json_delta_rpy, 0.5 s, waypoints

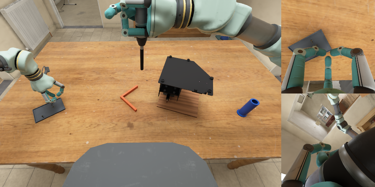R 426 72 500, 0 100 -1, -99 -1 -15, 2, tips 0 0 136, -5 -3 83, 13 -16 80. L 530 434 71, 1 -8 -100, 62 -78 7, 13, tips 0 15 132, 12 -7 132, -12 -7 133. Base. Camera 103 0 616, 63 -1 -77, -1 -100 0

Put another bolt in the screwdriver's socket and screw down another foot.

{"right": {"position": {"x": 0.0, "y": 0.0, "z": 0.1}, "rotation": {"roll": -0.4, "pitch": -0.1, "yaw": 0.0}, "grip": 0.03, "thumb": {"thumb_x": 0.0, "thumb_y": 0.1, "thumb_z": 0.0}, "index": {"index_x": 14.7, "index_y": 21.0, "index_z": -60.0}, "middle": {"middle_x": -34.0, "middle_y": 18.0, "middle_z": -58.9}}, "left": {"position": {"x": -8.6, "y": 60.3, "z": -43.1}, "rotation": {"roll": 4.4, "pitch": 0.6, "yaw": 1.2}, "thumb": {"thumb_x": 0.0, "thumb_y": 0.1, "thumb_z": 0.0}, "index": {"index_x": 0.1, "index_y": 0.0, "index_z": -0.1}, "middle": {"middle_x": -0.1, "middle_y": -0.3, "middle_z": -0.7}}, "base": {"forward": -0.1, "left": -0.1, "turn_left": 0.0}}
